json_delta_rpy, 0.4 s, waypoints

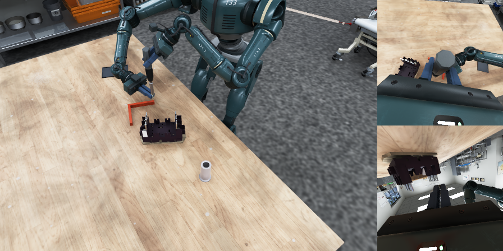R 509 -92 875, 0 98 -21, -100 0 0, 5. L 514 -83 1061, 55 -48 -68, -65 -76 1, 29. Base. Camera 1113 580 1654, -53 -40 -75, -60 80 0

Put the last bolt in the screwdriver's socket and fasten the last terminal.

{"right": {"position": {"x": -0.6, "y": 0.8, "z": 3.1}, "rotation": {"roll": 0.4, "pitch": -0.1, "yaw": 0.1}, "grip": 0.00}, "left": {"position": {"x": -0.3, "y": 0.7, "z": -7.3}, "rotation": {"roll": 0.1, "pitch": -0.1, "yaw": -0.1}, "grip": 0.00}}
